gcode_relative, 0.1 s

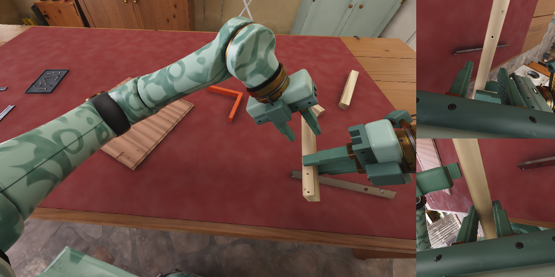R 441 -125 878, 0 70 -71, 0 -71 -70, 24. L 503 -96 899, 0 -70 -71, 0 -71 70, 40. Base. Head 17 53. Camera 220 22 1188, 57 18 -80, 29 -96 0

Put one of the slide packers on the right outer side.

T1 G91 G1 X0.0 Y0.0 Z0.0 A0.0 B0.0 C0.0 S0.0
T2 G91 G1 X-1.2 Y-3.5 Z-3.3 A-0.5 B-0.1 C0.5 S39.8
